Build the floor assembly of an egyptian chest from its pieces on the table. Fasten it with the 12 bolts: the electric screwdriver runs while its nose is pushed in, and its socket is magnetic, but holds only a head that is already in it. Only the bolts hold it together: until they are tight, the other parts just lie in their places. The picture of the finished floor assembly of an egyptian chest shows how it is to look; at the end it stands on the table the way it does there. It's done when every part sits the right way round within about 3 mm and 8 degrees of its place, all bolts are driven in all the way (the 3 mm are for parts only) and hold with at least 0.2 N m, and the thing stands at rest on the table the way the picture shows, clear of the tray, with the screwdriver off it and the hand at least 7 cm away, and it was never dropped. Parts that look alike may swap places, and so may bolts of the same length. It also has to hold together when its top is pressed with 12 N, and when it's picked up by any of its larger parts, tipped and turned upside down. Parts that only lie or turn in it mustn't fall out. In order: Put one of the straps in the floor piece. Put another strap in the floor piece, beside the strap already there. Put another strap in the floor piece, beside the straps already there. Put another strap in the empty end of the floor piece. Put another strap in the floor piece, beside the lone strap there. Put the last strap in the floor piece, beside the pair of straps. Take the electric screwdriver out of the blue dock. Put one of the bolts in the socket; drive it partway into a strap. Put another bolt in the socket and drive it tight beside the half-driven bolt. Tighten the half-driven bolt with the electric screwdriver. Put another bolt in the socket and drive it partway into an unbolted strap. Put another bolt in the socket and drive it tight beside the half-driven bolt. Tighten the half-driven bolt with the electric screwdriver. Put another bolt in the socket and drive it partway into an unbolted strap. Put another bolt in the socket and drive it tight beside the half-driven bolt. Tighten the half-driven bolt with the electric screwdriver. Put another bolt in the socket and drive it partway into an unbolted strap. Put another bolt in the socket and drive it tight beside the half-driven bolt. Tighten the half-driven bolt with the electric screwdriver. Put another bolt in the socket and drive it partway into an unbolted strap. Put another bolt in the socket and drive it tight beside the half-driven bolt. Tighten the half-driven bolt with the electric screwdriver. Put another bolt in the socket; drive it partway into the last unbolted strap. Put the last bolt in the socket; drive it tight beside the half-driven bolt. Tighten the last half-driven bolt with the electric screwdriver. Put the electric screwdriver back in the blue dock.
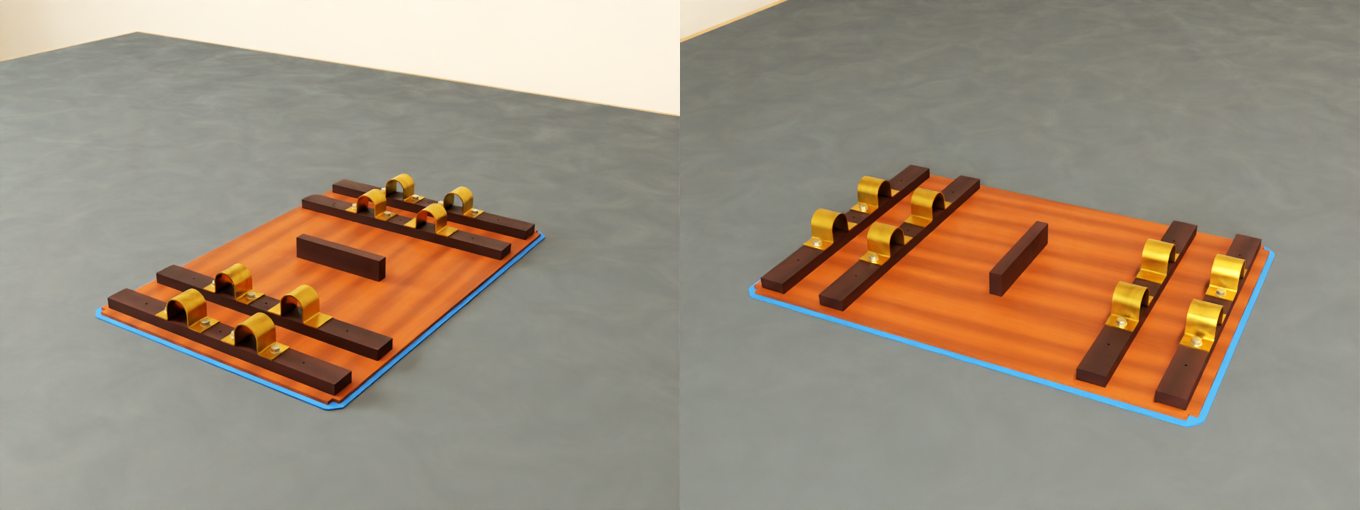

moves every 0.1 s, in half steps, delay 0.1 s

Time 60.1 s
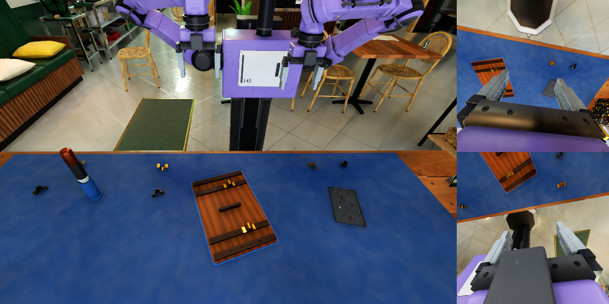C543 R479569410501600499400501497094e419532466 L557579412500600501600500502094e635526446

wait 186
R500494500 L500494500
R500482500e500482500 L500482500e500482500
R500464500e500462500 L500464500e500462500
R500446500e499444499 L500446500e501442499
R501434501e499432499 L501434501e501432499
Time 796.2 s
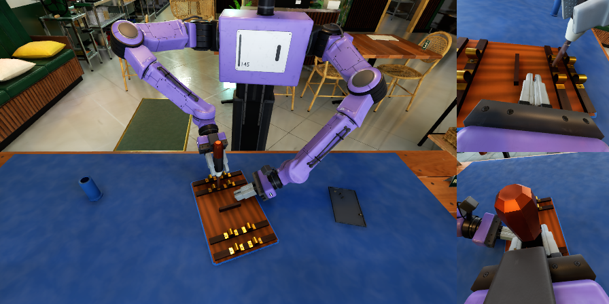C543 R495631364530550419406499465035e419551435 L509657361412545486484500599004e606570401

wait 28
R501504499
R501498499
R501492499
R501484501
R501474501
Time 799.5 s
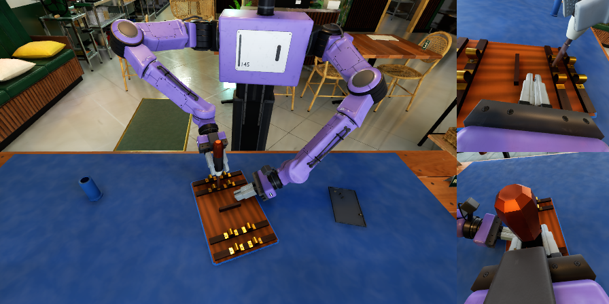C543 R495630364530551419406499465035e418550435 L509657360412545486484500599004e606570401

R501458501
R500444500
R500432497
R504422496e496452521 L506498503
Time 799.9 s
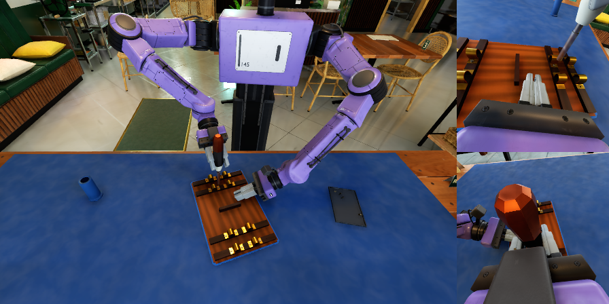C543 R495622365530551419406500465035e417544438 L509657360412545486484500599004e606570401

R513414499500502500500 L513486504
R528410497500504500500 L521466504500500497500
R548410498500508500500e534438489 L530450504497502497506
R569416496501510501500 L541448505492506494500
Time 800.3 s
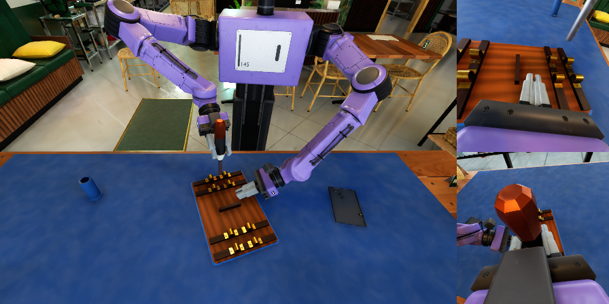C543 R499607364529551419406500467035e419534439 L512653361413546486484500599010e610566401

R585428495501512501500 L549456505487514490500
R596452495500512500500 L558470502478524483500
R603480497500514500500e607472429 L565484501469534477500
R603508499500514500500 L571494501462542473500
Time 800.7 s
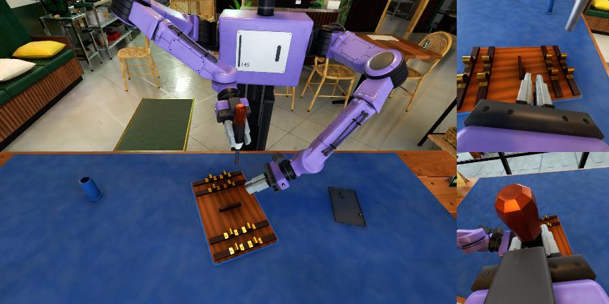C543 R514598363522552417403500474035e434525430 L521646361415552489496513599010e614555402

R599528501500514500500 L574500501459548470500
R583534502499510499500 L576502501459554470500
R564530502499508499500 L579504501461556471500
R538518502 L581504502462560473500
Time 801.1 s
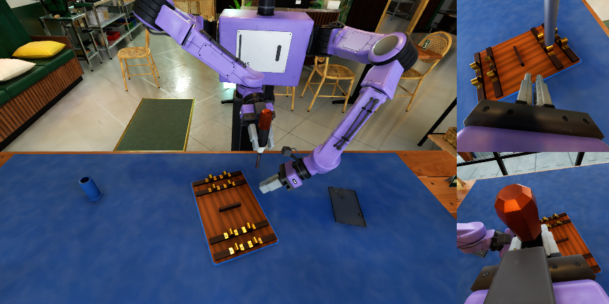C543 R528602363516552416402500481035e449526422 L532646361422563498523532592010e613547402

R518508502 L579506504463562474500
L581504502466562477500
L582504501468564479500
L583504499466564480500
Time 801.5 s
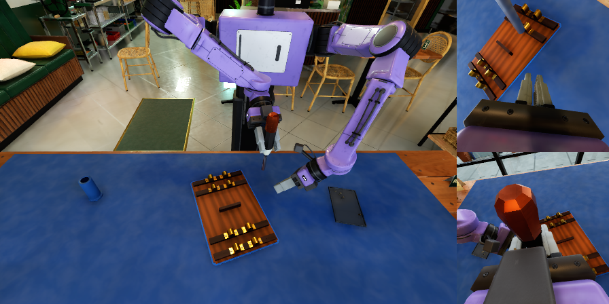C543 R532604363516551416402500482035e455528419 L547647361435575510561544566010e612540403

L585506498465566481500
L583506496462566481500
L583506496459566481500
L582504495456564481500
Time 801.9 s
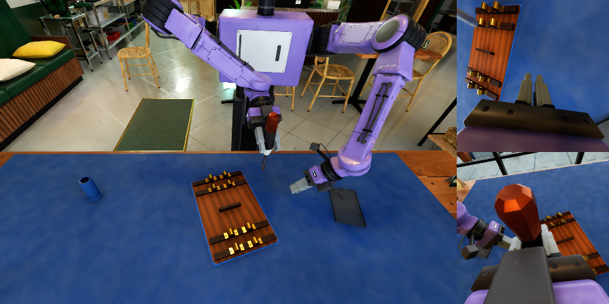C543 R532604363516551416402500482035e455528419 L561648361448584515584547527010e613537404

L582502495456564481500
L583500494456566481500
L583498494458568480500
L583496494461568477500
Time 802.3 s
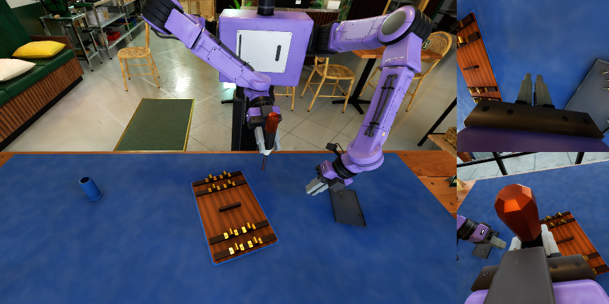C543 R532604363516551416402500482035e455528419 L575648360463592509590538481010e616532407

L583498494462570476500
L583498494465570473500
L582500492468570473500
L576504495473566473500
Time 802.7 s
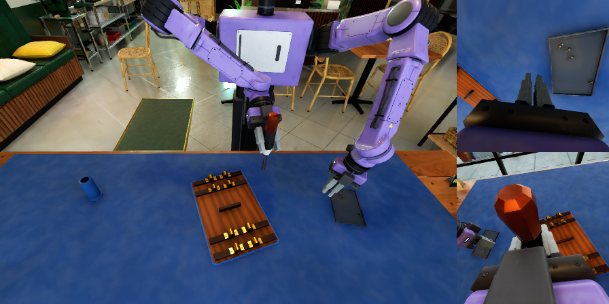C543 R532604363516551416402500482035e455528419 L589647359479598500578517439010e618527410

L567510494478560474500
L550522496485544481500
L531534497490526487500
L514538500
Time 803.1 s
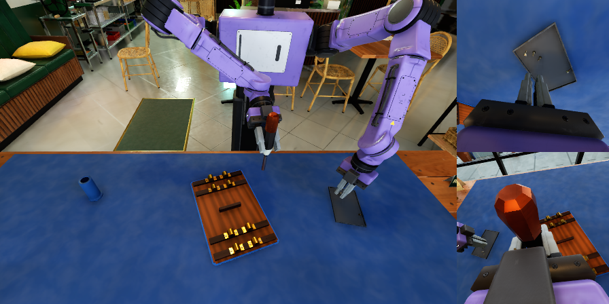C543 R532604363516551416402500482035e455528419 L599651359490599494558501418010e619527410

L504532501497504497500
L500520500
L499510501
hold
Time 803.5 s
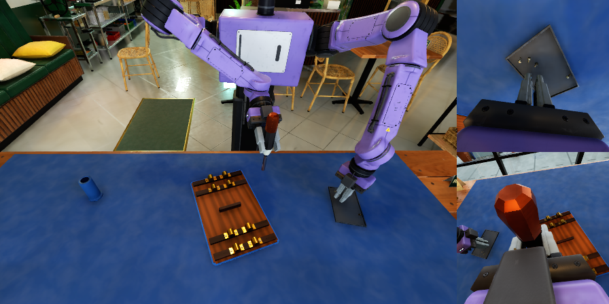C543 R532604363516551416402500482035e455528419 L599655358491599494556500417010e618530408

hold
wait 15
L503500503
L506502506500502500500
L510502507500504500500
